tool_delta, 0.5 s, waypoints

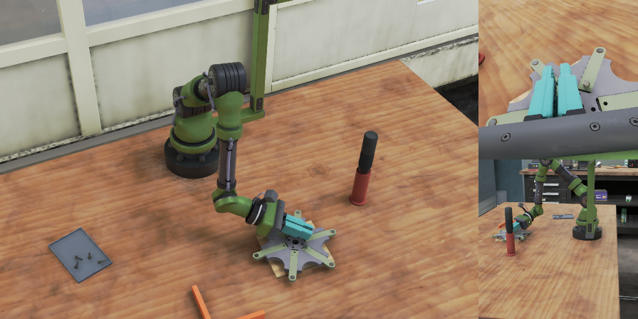R 198 1235 1080, 93 34 -15, -16 -1 -99, 8. Camera 1290, 2 68 74, 100 -3 0

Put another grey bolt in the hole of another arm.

R497500501500500500515
